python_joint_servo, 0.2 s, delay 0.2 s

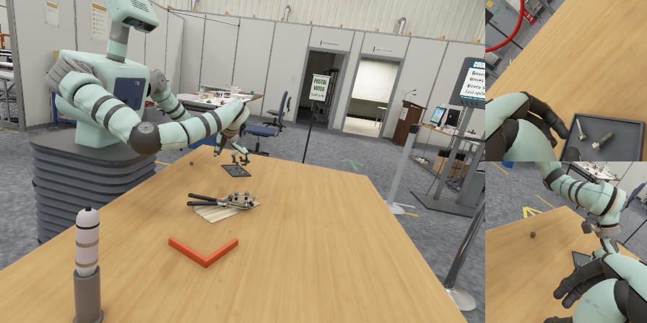R joints 70 27 -40 80 129 -109 2, 475 3 160, -27 -4 -96, -12 99 -1, 20, tips 12 23 105, 20 56 105, 5 56 105. L joints 27 42 -19 111 53 -94 66, 522 264 38, 0 0 -100, -100 -3 0, 5, tips 15 -27 90, 15 -52 91, 6 -37 62. Torso joints 205. Base. Camera 739 -944 449, -16 94 -30, 97 21 14
right.servo_j([1.229, 0.463, -0.697, 1.401, 2.244, -1.897, 0.038])
right.gripper.move(0.020)
right.move_thumb(0.012, 0.023, 0.105)
right.move_index(0.020, 0.056, 0.105)
right.move_middle(0.005, 0.056, 0.105)
left.servo_j([0.475, 0.742, -0.323, 1.943, 0.930, -1.639, 1.153])
left.gripper.move(0.005)
left.move_thumb(0.015, -0.027, 0.090)
left.move_index(0.015, -0.052, 0.091)
left.move_middle(0.006, -0.037, 0.062)
torso.move(0.205)
base.move(0.000, 0.000, 0.000)

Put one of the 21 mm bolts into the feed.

right.servo_j([1.216, 0.435, -0.715, 1.362, 2.258, -1.922, -0.022])
right.gripper.move(0.021)
right.move_thumb(0.013, 0.023, 0.105)
right.move_index(0.020, 0.056, 0.106)
right.move_middle(0.005, 0.056, 0.106)
left.servo_j([0.473, 0.743, -0.322, 1.945, 0.932, -1.639, 1.152])
